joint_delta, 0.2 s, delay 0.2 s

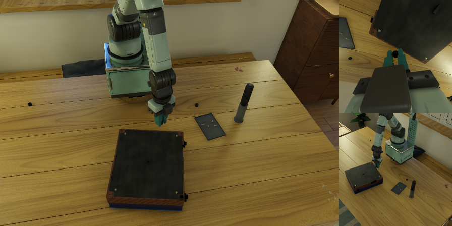R joints -14 31 2 126 -2 23 -12, 369 69 166, 0 0 -100, 49 -87 0, 16. Camera 1063 -76 973, -66 17 -73, 20 98 5

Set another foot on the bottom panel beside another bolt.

R626477480554518466458484
